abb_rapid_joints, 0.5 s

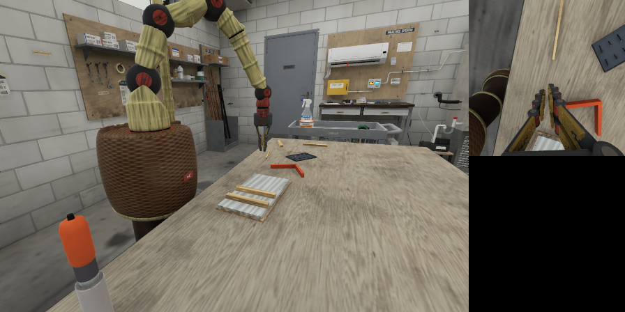R joints -48 22 39 91 1 28 118, 389 401 851, 0 1 -100, 95 32 0, 6. Torso joints 261. Base. Camera 720 -636 1141, -41 86 -29, 91 42 -3
MoveAbsJ [-47.7,21.7,38.5,91.2,1.3,28.1,117.6], vmax, fine, tool0;
g_MoveTo 6.3;
Set_torso [260.7];
Set_base [0.0,0.0,0.0];

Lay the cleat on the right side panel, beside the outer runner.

MoveAbsJ [-48.9,22.5,37.7,89.9,1.2,29.6,119.7], vmax, fine, tool0;
g_MoveTo 29.2;
Set_base [0.0,0.1,0.0];
